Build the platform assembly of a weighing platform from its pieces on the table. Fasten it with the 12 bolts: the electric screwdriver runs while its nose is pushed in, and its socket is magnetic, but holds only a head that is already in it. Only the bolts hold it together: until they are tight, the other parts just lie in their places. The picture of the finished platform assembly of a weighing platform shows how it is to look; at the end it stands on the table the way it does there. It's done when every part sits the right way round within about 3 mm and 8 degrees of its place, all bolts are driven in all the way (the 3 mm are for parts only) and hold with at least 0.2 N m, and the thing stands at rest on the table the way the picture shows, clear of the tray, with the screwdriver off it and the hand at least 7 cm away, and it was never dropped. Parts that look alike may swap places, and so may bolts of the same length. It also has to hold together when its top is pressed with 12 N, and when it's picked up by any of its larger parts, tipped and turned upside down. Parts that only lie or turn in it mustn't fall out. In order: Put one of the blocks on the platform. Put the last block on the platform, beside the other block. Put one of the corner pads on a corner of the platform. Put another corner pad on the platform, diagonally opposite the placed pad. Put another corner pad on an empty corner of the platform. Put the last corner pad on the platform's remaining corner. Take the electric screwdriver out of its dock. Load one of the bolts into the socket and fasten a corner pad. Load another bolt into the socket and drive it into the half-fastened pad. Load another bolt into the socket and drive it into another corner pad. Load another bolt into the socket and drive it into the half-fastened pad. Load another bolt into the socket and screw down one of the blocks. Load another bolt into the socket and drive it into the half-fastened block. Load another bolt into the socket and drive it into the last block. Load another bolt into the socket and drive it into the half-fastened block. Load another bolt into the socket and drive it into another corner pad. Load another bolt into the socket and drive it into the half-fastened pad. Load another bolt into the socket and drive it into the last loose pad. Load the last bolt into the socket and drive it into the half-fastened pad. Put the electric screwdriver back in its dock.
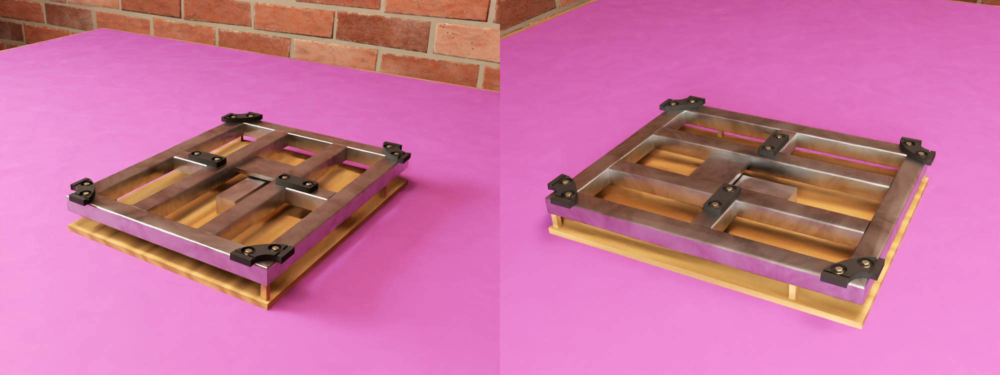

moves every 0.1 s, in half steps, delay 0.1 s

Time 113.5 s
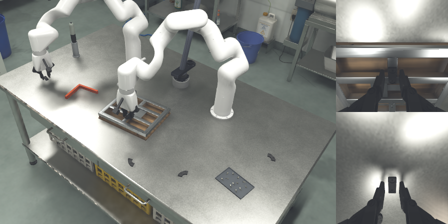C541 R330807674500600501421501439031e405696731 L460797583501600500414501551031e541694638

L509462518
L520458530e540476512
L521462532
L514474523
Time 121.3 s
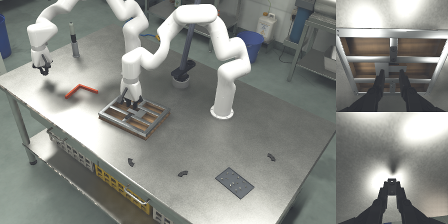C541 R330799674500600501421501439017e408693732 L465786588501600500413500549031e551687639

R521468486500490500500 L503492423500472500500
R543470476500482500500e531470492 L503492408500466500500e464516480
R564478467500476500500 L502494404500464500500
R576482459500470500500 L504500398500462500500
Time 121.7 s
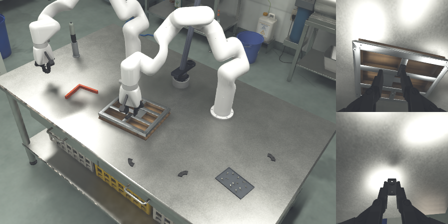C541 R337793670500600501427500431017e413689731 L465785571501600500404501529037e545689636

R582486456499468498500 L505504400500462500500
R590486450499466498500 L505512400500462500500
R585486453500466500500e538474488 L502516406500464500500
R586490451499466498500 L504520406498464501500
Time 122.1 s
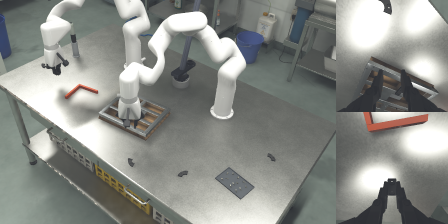C541 R355789661499600501446500416017e421682730 L466786549501600501400501500037e535694627

R583492456499466498500 L502522411499466502500e457538455
R586490459499466498500 L499526409499464502500
R588488456500466500500 L500528411500466500500
R589490454500466500500 L504528418500470500500
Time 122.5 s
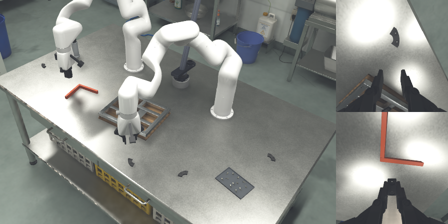C541 R374787651499600500470500405017e428678729 L466791529501600500404501473037e525702617

R585492453499466498500 L504524437498476501500
R587494453499466498500 L502516460499484502500
R585494453500466500500 L499506482
R590496456500466500500 L500502492498498501500
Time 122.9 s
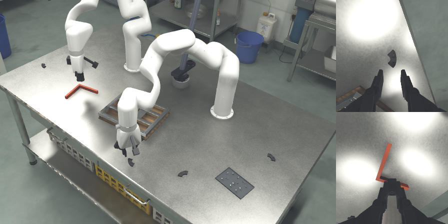C541 R393785641499600500495500400017e430678730 L467796517501600501409501459037e521708606

R590496456500466500500
R585498455500466500500e487500481 L500500500500500500500
R582498452500466500500 L502500499
R583500454499466498500
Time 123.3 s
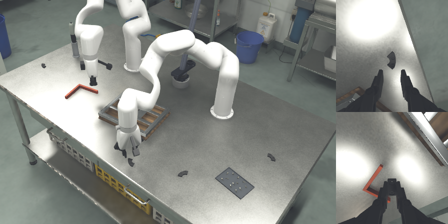C541 R413785631498600500521500402017e429677727 L467796516501600500409501458037e521709606

R585502453499466498500
R583506454500466500500
R585506453500466500500
R588506450498466501500e512494443
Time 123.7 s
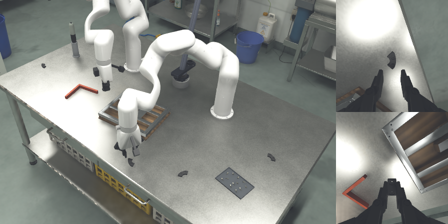C541 R431786621499600500546501411017e429676717 L467796517501600500409501458037e521709606

R584502451498466501500
R587502453498466501500
R587500453498466499500
R589502454499466498500
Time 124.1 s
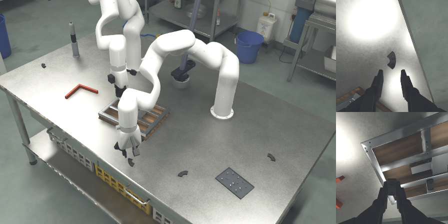C541 R451786611498600500567501426017e434674704 L467796517501600500409501458037e521709606

R580504457498468501500
R576506458498470501500
R557506466498476501500
R534504481498486501500
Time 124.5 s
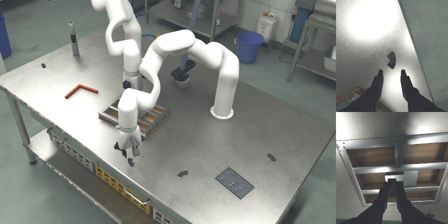C541 R468787601499600500583501444017e436676691 L467796517501600500409501458037e521709606

R518504491500492500500
R507502494
R499500498500500500500
hold
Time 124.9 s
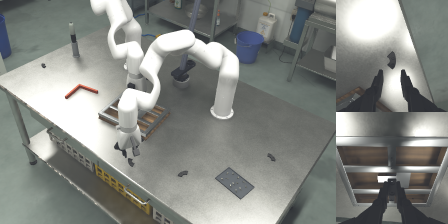C541 R471788599499600499586501448017e435678687 L467796517501600500409501458037e521709606

hold
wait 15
R501502502
R504506507
R508512514
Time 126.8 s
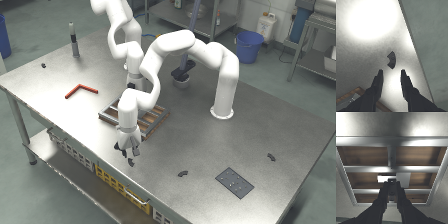C541 R471788600499600499585501448017e435677687 L467796517501600500409501458037e521709606

R514520523
R518528530
R519532532499500498500
R515530525
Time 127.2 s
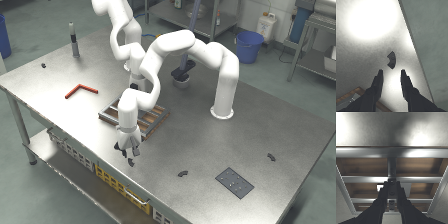C541 R475793605499600499586501448017e436677687 L467796517501600500409501458037e521709606

R505522513
R503516505
R502510501
R501508502
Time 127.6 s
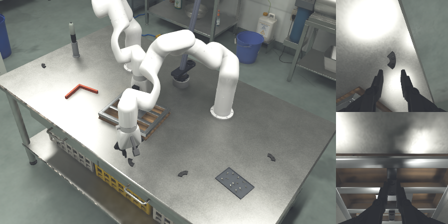C541 R476798608499600499585500448017e435678686 L467796517501600500409501458037e521709606

R500506500
R500506500
R500504500
hold
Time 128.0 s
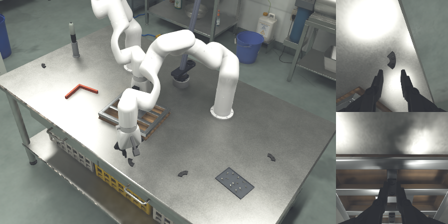C541 R476798608499600499585500448017e435678685 L467796517501600500409501458037e521709606

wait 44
R500506500498500501514 L500502500
L501508498
L505522495
L506534490
L506536490
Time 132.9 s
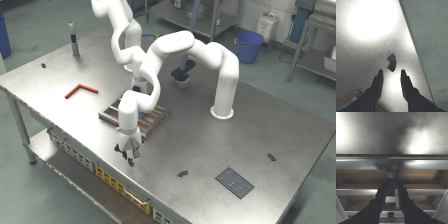C541 R477799608499600498586500448030e435678685 L468799516501600500409501458037e520709605

L504530491e491518496
R497502503 L503524495
R497498503 L502520499
R496488499 L501514498
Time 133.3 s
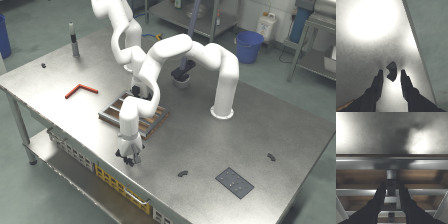C541 R476799608499600498586500448031e435678685 L468805514501600500409501458037e518713604

R496474493e508492514 L500508500
R489462480 L498502501500500500477
R482454470
R477458467
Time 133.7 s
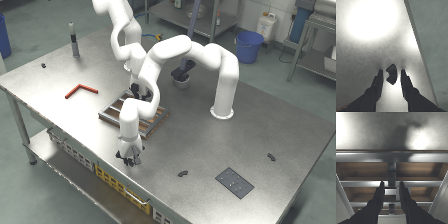C541 R474793605499600498585500448031e436677688 L468807514501600501409501458037e518714603

R485470473
R492486486
hold
hold
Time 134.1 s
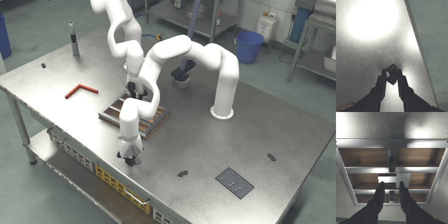C541 R472787601499600498585500448031e435677688 L468807514501600501409501458024e518714603

hold
hold
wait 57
R496500501500502500537
R491500506500506500500 L500496500
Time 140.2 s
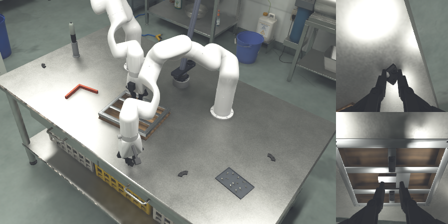C541 R472787601499600498585500448031e435677688 L468807514501600501409501458023e518714603

R479498516500514500500e514488521 L502488499500502500500
R461496531500528500500 L503476503498506501500
R439496545502542499500 L507466511500512500500
R425500555502550499500 L511460526500528500500
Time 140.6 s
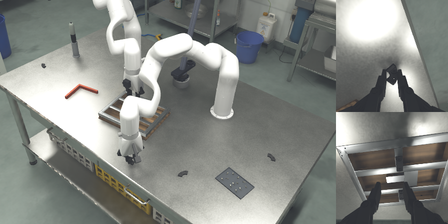C541 R465786605499600499576500435051e437675694 L469804515501600500408501461023e519712604

R418500559502554499500 L520454536500544500500
R418496559501556498500 L525456549500556500500e532450543
R418492557500556500500 L530460552499562498500
R418496559502558499500 L532466558499566498500
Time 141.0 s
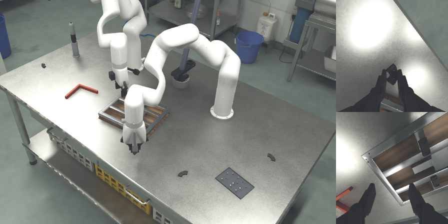C541 R447786617499600499544499410068e434673708 L474794524500600499400500496023e524703611

R418500559502556499500e481514569 L533470555499568498500
R417500561502558499500 L535474555502570499500
R419500560502556499500 L533480555501568498500e556454525
R419498560502556499500 L533486554499566498500
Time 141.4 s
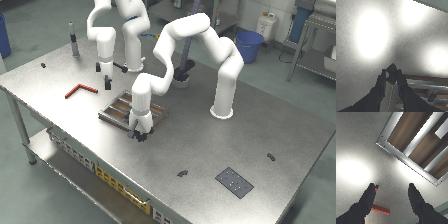C541 R430785630500600499502499400068e430676724 L481788536500600499411500546023e536690618

R417498561500556500500 L531494562499568498500
R422500558501554502500e518510547 L532498558500566500500e561462511
R422502559502556501500 L527502557500564500500
R422502558502556499500 L526504551499558498500
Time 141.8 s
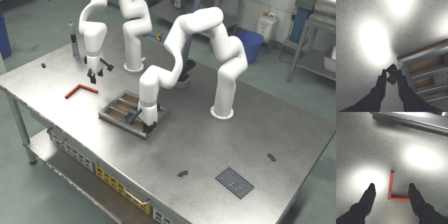C541 R411785643500600500460500408068e433679737 L488786549500600499446501584023e549681622

R421502554500556500500 L523504540499548498500
R418504557501556502500 L517504527502532499500
R420506558501554502500e517496502 L510502514502516499500
R419510562502556499500
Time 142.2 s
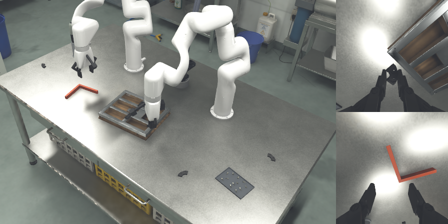C541 R394786656500600500425500434068e439678740 L492787557499600499474501597023e560676621

R421510560500556500500
R421510560500556500500
R419510560500556500500
R418510557501556502500e490490461
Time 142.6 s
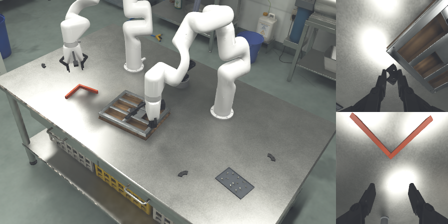C541 R376788669501600500404501471068e441676737 L493787557500600499475501597023e560675621

R419512554501556502500
R415510555501556502500
R415510555500556500500
R412510558500556500500
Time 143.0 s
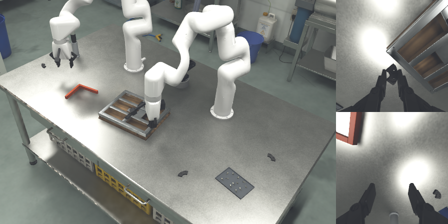C541 R358791681501600500401501513068e437675728 L493787557500600499475501597023e560675621

R416512559501554502500
R416514559501556502500
R420518558500554500500
R421516560502554499500
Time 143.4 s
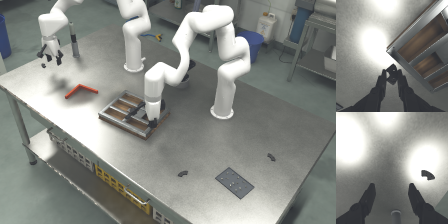C541 R339794694501600500415501553068e426680732 L493787557500600499475501597023e560675621

R423514555502554501500
R431512551501550502500
R445514541501540502500
R462508529501528502500
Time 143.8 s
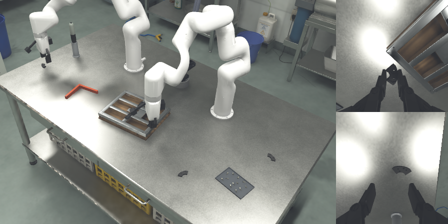C541 R323797707501600500442501581068e416688736 L493787557500600499475501597023e560675621

R480504511500514500500
hold
hold
hold
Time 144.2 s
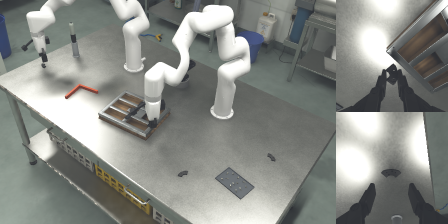C541 R319798709501600500450501587068e412691737 L493787557500600499475501597023e560675621

hold
R500500500
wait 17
L498500501
L494504500
L489508499
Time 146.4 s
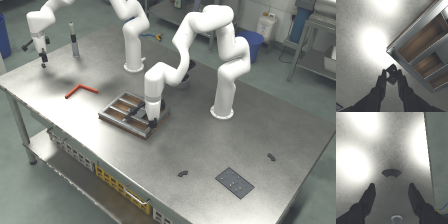C541 R319798709501600500450501587068e412691737 L493787557500600499475501597023e560675621

L478516495
L467524492
L465528493500502500500
L471528491
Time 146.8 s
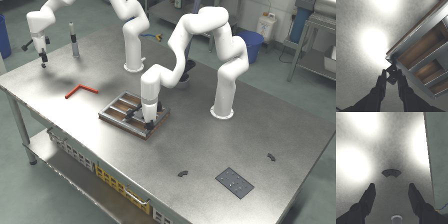C541 R319797709501600500450500587068e412691736 L488791557500600499475501597023e554678620

L482522494
L493518498
L498512499
L500510500
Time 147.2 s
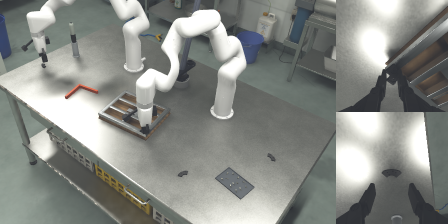C541 R319798709501600500450501586068e412691736 L484796555500600499476501597023e547682620

L500506500
L502506499
hold
L500506500
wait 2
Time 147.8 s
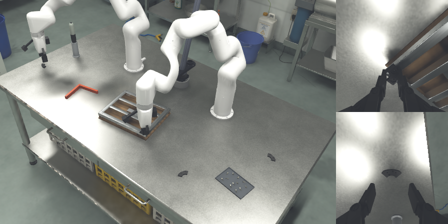C541 R319798709501600500450501587068e412691737 L483797555500600499476501597023e546682620

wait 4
L502500499
L502496499
L500498500
L500502500
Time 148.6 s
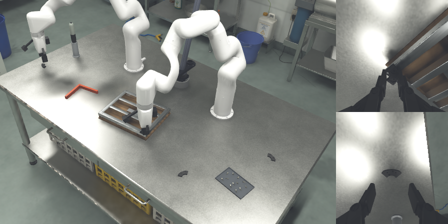C541 R319798709501600500450501587068e412691737 L484797555500600499476501597023e547682620

L500506500
hold
L500504500
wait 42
L500504500500500500514
R498504499
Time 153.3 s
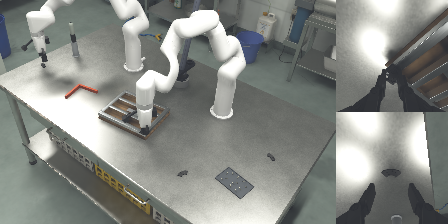C541 R319798709501600500450501587068e412691737 L484797555500600499476501597023e546682620

R497510497e494502493
R494522493
R489534490
R490540494500502500500
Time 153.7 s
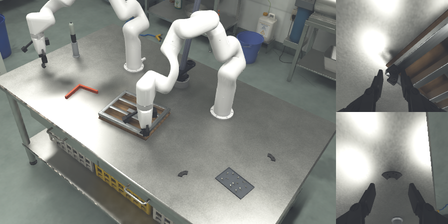C541 R318800708501600500450501586068e411692736 L484798555500600499476501597037e546682620

R494532493
R496520499 L501500502
R499518498 L501496502
R501514502 L502486501
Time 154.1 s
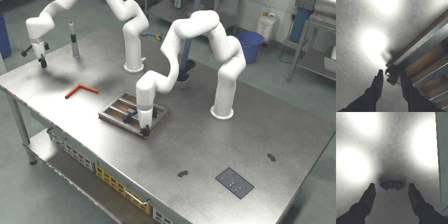C541 R317807707501600500451501587068e407696736 L484798555500600499476501597037e546682620

R501508502500500500476 L506474500e518490506
L519462503
L537456509
R500500500 L541460506
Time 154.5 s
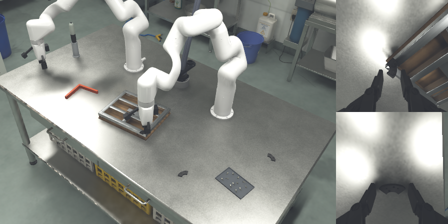C541 R317809707501600499451501587063e406697736 L486792556500600499476501597037e551679620

L529476507
L514488505
hold
hold
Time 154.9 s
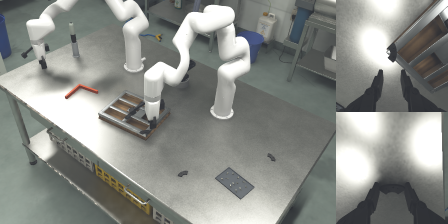C541 R317809707501600500451501587053e406697736 L492786557499600499476501597037e561675619

L500498500
hold
L500500500
hold
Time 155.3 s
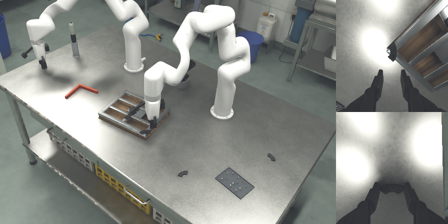C541 R317809707501600500450501587053e406697736 L492786557500600499476501597037e561675619

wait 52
R500500500 L500498500
R500494500 L495494505503500505500
R502488499 L487484512511498512503
R505476495 L477470523521496524503e544482464
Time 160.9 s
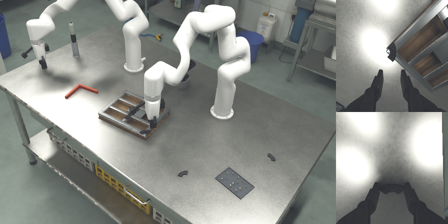C541 R317809707501600500451501587053e406697736 L492785558498600500476499597037e562674618

R513468486497502497500 L463456534530496536503
R530458472494506491500 L460452544540496543496
R549460458490508486500e525472492 L452446548546496550500
R563464447487508483500 L448446547549496553500
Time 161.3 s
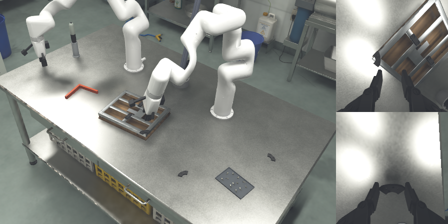C541 R320802704504600497453504588053e410693736 L485777564474594521477473593041e572671612

R571468440484510479500 L446450547549496553506
R574470442484512477500 L448458547549496553500
R575468437485512475500e521480494 L449464550550496555500
R573466438486510477500 L452470548551496553500
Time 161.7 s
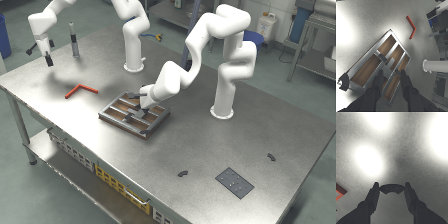C541 R335795692517598486461519590053e416688735 L474766575441565548492436577037e575670605

R575468437486510477500 L456474545549498551500e515524366
R575470439485512475500 L461480539543498547500
R574470435485510475500 L464486538537498540500
R571472438488510476500e515488494 L476490525525498526500
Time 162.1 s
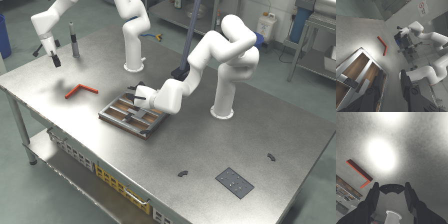C541 R352787678531592475473534590053e421683734 L464761584424519562519415550037e577675579

R572472436487510474500 L487494514516498514500
R573474438487510474500 L495496503506500507500
R573478440487510474500e512492497
R574476435487510474500
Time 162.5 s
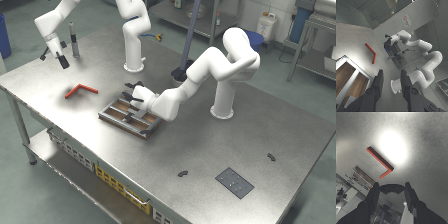C541 R368782665545582464487546588053e424681733 L461759588422501563530413539037e577682566

R574478435487508474500
R571478440489508474500
R575476437489508474500
R578476436489508474500e502498499
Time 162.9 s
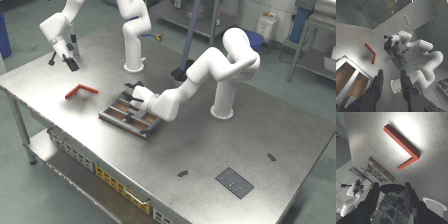C541 R384777651556569455502554584053e426680732 L461759587422501563531413539037e577682566

R577480437489508474500
R573480438489508474500
R574480435491508471500
R574480435491506473500
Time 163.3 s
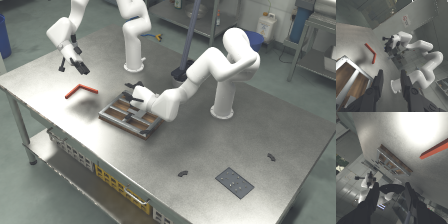C541 R401772636566553447518558579053e425681733 L461759587422501563531413539037e578682566

R577482437491506473500
R576484435491506471500
R574486435491504471500e462524496
R573486438491504473500
